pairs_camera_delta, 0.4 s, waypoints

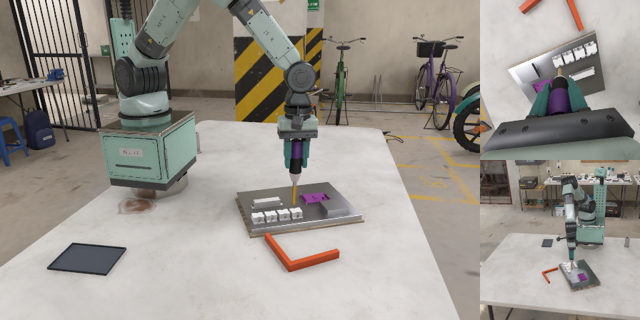R 147 6 882, 2 93 37, -100 3 0, 33. Camera 1271, -2 -93 -37

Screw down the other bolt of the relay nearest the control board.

position x=+1 y=+1 z=-6 rotation rx=-0.1 ry=-3.4 rz=-1.4 grip=-33
